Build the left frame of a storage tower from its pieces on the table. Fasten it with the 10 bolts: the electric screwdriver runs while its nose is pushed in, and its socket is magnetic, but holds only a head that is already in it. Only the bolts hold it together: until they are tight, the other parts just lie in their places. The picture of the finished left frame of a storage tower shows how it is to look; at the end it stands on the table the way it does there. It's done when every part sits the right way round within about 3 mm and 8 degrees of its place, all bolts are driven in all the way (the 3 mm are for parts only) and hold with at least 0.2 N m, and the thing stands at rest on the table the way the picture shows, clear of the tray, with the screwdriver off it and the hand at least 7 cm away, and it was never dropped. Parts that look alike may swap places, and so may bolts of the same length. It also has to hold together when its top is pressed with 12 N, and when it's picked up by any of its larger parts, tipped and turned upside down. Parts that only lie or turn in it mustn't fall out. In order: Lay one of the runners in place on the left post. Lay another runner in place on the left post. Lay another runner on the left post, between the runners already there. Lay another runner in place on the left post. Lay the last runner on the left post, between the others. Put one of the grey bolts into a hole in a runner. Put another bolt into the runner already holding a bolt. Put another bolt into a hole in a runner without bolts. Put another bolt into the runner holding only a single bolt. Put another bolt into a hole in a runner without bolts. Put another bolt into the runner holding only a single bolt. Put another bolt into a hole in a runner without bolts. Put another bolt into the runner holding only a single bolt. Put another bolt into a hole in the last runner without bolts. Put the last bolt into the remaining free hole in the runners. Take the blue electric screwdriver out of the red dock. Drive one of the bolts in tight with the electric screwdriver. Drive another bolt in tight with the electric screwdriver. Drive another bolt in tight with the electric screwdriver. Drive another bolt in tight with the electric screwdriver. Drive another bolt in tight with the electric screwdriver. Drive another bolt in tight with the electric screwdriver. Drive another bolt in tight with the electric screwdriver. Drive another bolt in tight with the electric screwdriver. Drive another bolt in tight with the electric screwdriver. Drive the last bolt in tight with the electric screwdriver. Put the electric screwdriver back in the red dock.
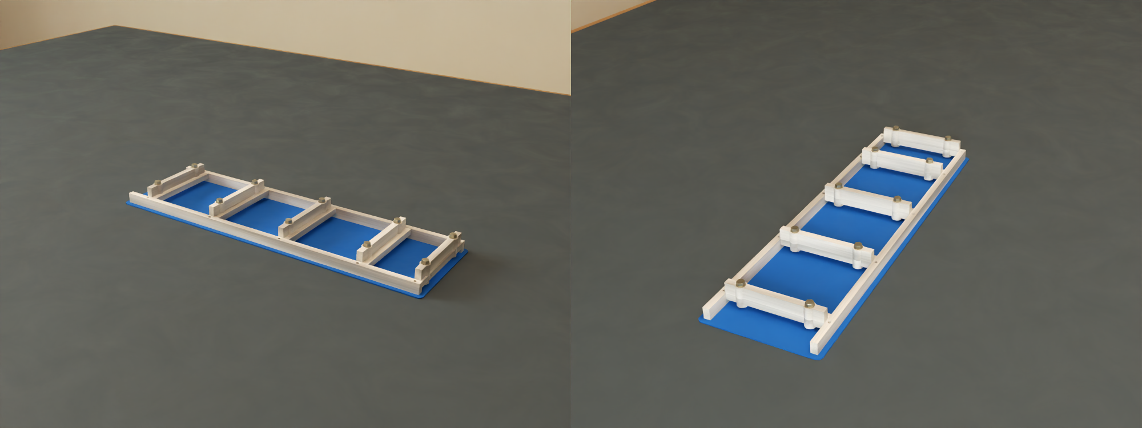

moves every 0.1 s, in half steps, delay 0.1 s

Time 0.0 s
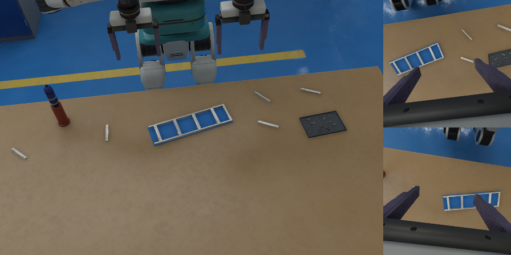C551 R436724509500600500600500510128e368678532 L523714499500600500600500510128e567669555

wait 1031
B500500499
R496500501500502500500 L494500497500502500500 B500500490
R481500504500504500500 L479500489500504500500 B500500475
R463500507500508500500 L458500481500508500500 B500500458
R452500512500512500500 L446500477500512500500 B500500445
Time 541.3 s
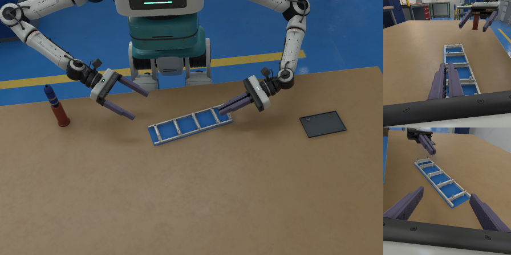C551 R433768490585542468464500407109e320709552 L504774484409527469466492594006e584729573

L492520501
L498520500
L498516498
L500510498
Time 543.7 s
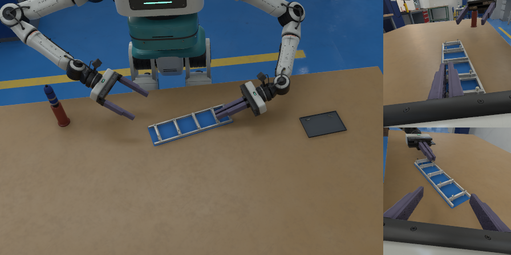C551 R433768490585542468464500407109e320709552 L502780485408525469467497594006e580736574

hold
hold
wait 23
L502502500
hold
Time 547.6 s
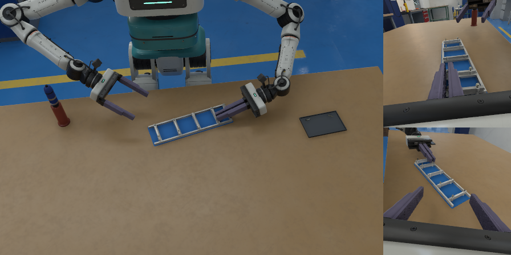C551 R433768490585542468464500407109e320709552 L503782485408525469467497594006e579737574

L498502500500502500500
L500502500
hold
hold
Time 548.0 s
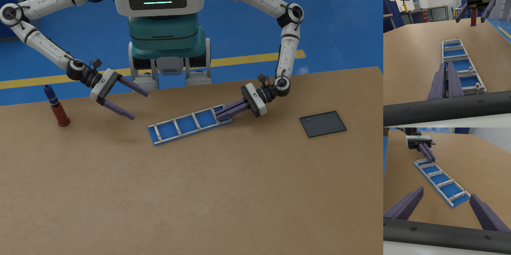C551 R433768490585542468464500407109e320709552 L503782485408525469468498595006e579737573

hold
hold
hold
hold
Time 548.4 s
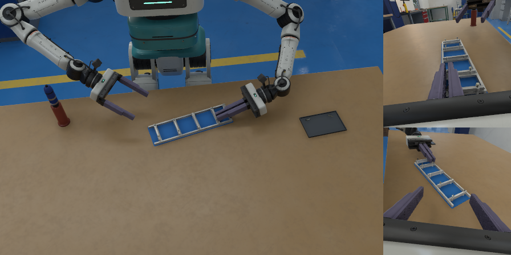C551 R433768490585542468464500407109e320709552 L503782485408525469468498595006e579737573

hold
hold
hold
hold
hold
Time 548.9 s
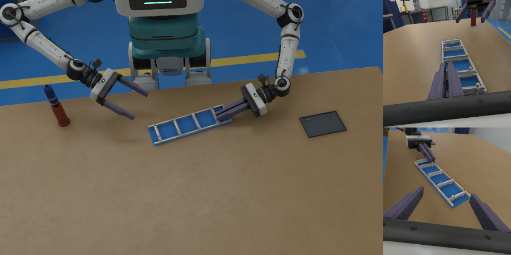C551 R433768490585542468464500407109e320709552 L503782485408525469468498595006e579737573

hold
hold
hold
hold
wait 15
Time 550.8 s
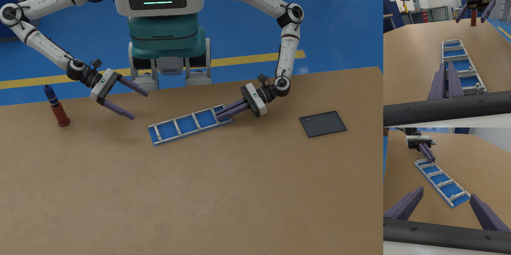C551 R433768490585542468464500407109e320709552 L503782485408525469468498595006e579737573

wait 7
L500502500500500500514
L500502500500500500508
hold
hold
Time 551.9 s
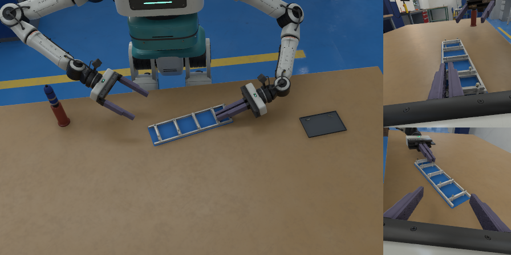C551 R433768490585542468464500407109e320709552 L503782485408524469468498595006e579737573

hold
hold
L500498500
hold
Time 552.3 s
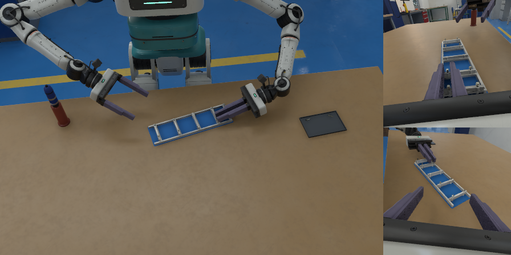C551 R433768490585542468464500407109e320709552 L503782485408525469468498595014e579737573

hold
hold
hold
hold
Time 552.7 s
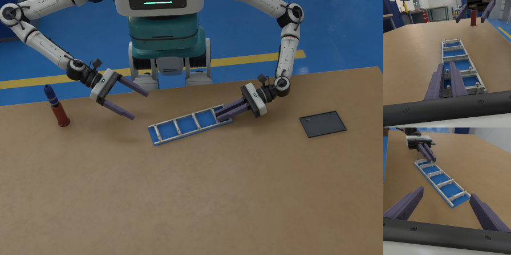C551 R433768490585542468464500407109e320709552 L503782485408525469468498595014e579737573

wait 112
L502494500
L504486499
L510478501
L514468504
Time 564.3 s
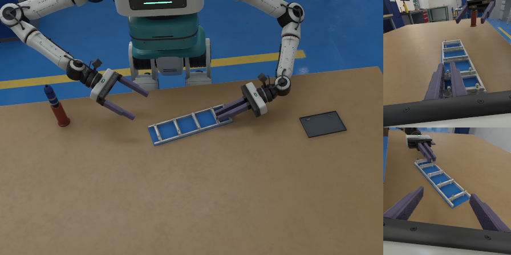C551 R433768490585542468464500407109e320709552 L503781485408525469468497595014e580736574

L524472505499500494500
L536488502498502488500
L559500499497504479500
L583508496498506469503
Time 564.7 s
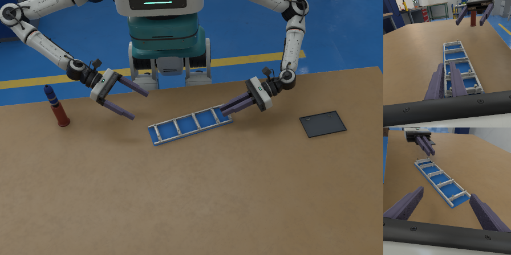C551 R433768490585542468464500407109e320709552 L508776486409529469468500595014e584729575

L597506498497508463500
L601502501495508461500
L602504503495510459500
L606508505497512459497
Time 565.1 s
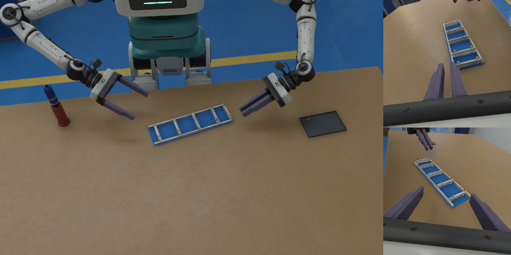C551 R433768490585542468464500407109e320709552 L529777485418551472474511596014e589716573

L606508505499512460500
L606508503499514460500
L604508503499516460500
L602510503501516462500
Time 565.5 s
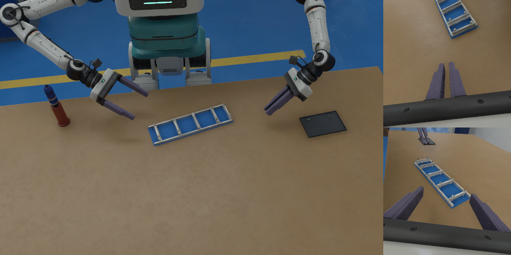C551 R433768490585542468464500407109e320709552 L552778486435573478489519598011e590707572

L602510505503516462500
L600510505503516460500
L600510505505518460503
L602512505507518463500
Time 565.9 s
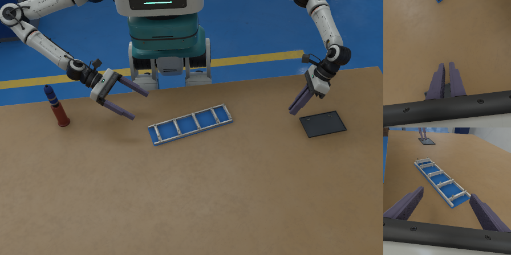C551 R433768490585542468464500407109e320709552 L575780486457589485506519598011e590709569

L602512503507518463500
L603512501507520463500
L597510500508520465503
L587512501508518469495
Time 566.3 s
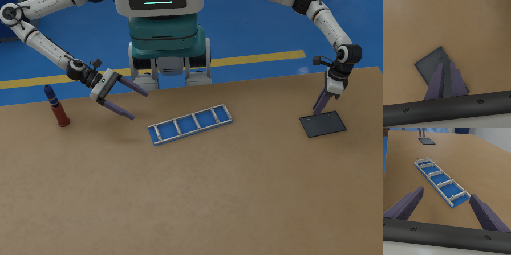C551 R433768490585542468464500407109e320709552 L599782487481598494524510596014e588713562

L566516500507512475500
L541522497504508484500
L517526496501504492500
L504526499500502496500
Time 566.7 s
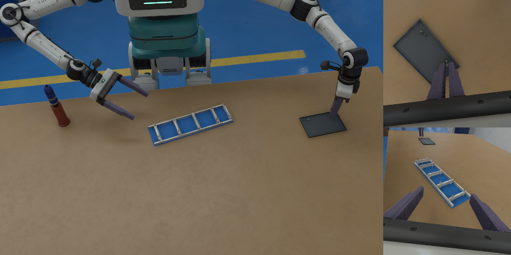C551 R433768490585542468464500407109e320709552 L613785487498600500534501594008e586716556

L498520500
L498514498
L500508498
L500506500
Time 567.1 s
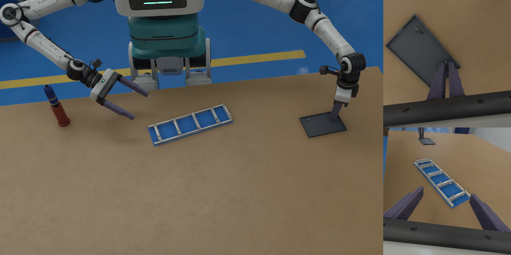C551 R433768490585542468464500407109e320709552 L614789487500600500535500594008e585717555

L498504500
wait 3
L498504500
L498504498
hold
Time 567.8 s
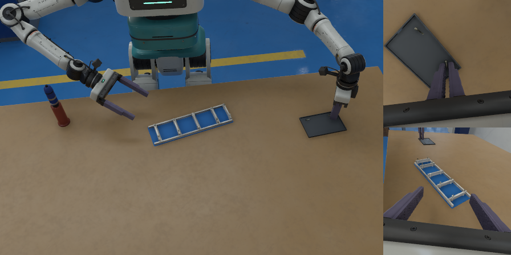C551 R433768490585542468464500407109e320709552 L614790487500600500535500594008e585717556

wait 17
L498504498500500500492
hold
hold
hold
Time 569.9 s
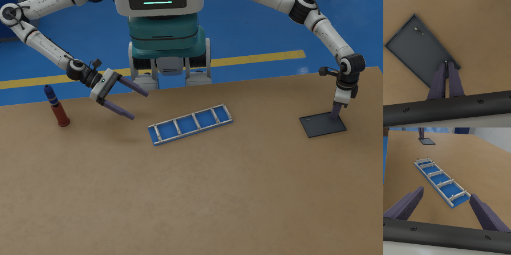C551 R433768490585542468464500407109e320709552 L614790487501600501535499594008e585717555

L500504500
hold
hold
hold
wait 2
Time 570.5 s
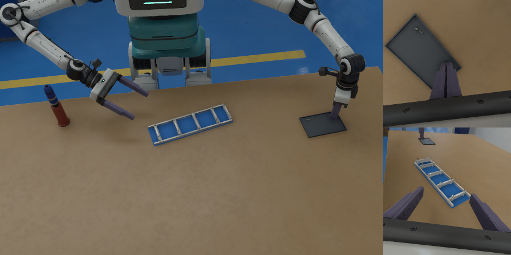C551 R433768490585542468464500407109e320709552 L614790486500600500535500594002e585717555

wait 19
L500502500
L500496500
L499488496
L494484483
L492488471
L492500471
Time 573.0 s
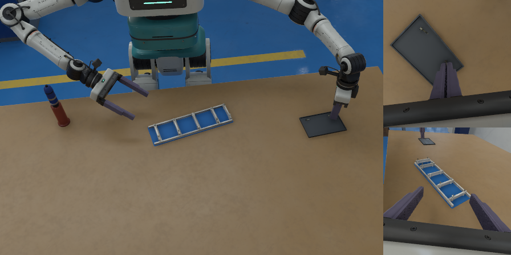C551 R433768490585542468464500407109e320709552 L613787484500600500535500594002e585717554

L491508477
L494510487
L497508496
L500506500
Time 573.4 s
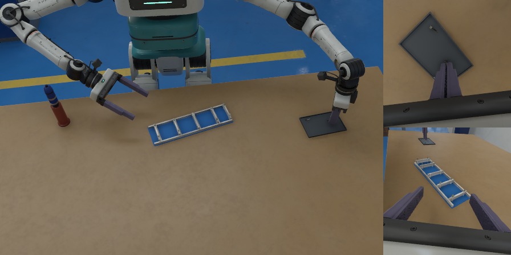C551 R433768490585542468464500407109e320709552 L611789480500600501535499594002e582719549

L502504502
L502504502
hold
hold
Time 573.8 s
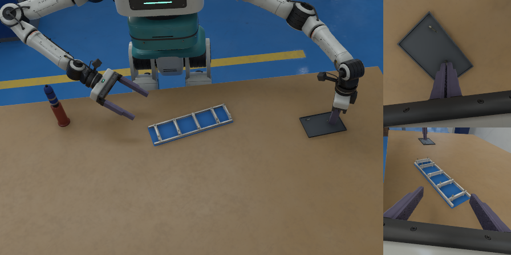C551 R433768490585542468464500407109e320709552 L611790480500600500535500594002e582719549

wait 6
L500500502500500500514
L500500502500500500508
L502500500
hold
hold
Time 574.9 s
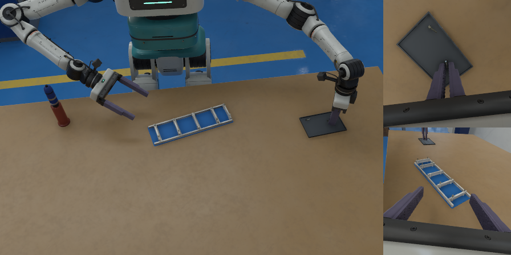C551 R433768490585542468464500407109e320709552 L611790480500600500535500594009e582719549

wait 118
L498496500
L498490500
L494486503499500496505
L483486508495498489500
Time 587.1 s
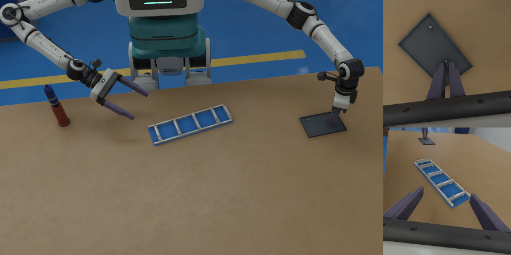C551 R433768490585542468464500407109e320709552 L611789480500600500535499594009e583719549

L476494511494498487504
L474506511496500487500
L481512508497500492500
L489510505
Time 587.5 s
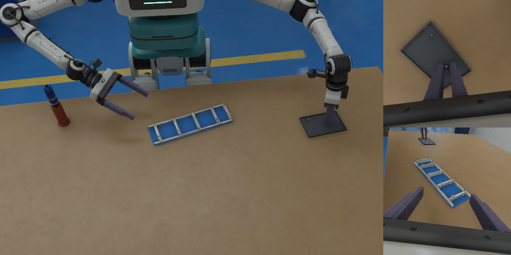C551 R433768490585542468464500407109e320709552 L607788482510599497534500594013e586716558

L498506502
L500504498500500500500
hold
L500502498
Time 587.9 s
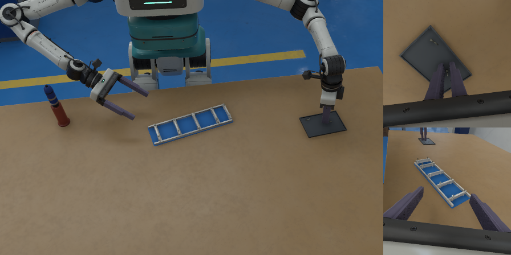C551 R433768490585542468464500407109e320709552 L606789483512599496534500594013e587716559

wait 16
L500502500500500500487
hold
hold
hold
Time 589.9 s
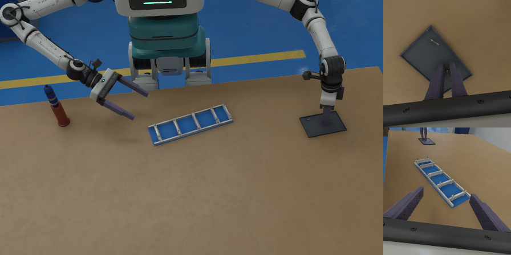C551 R433768490585542468464500407109e320709552 L606789483512599496534500594010e586716559

L500502502
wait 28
L500496500
L500490500
L500478498
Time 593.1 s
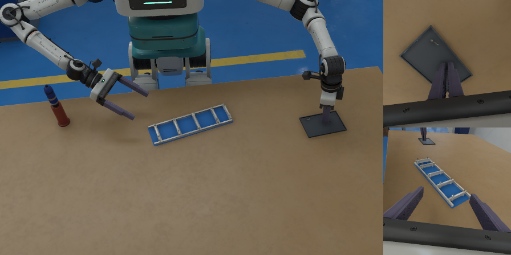C551 R433768490585542468464500407109e320709552 L606789483512599496534500594006e587716559

L498468500
L484470502497498506500
L462482501497494512500
L439492502494490517500
